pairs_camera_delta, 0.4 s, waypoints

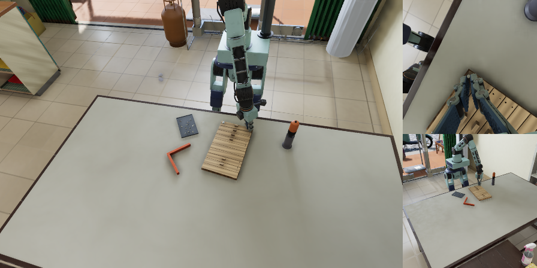R 253 -36 1238, 25 51 83, 48 68 -56, 6. Base. Camera 1025, -8 -60 -80

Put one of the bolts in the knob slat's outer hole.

position x=+0 y=-1 z=+1 grip=+15
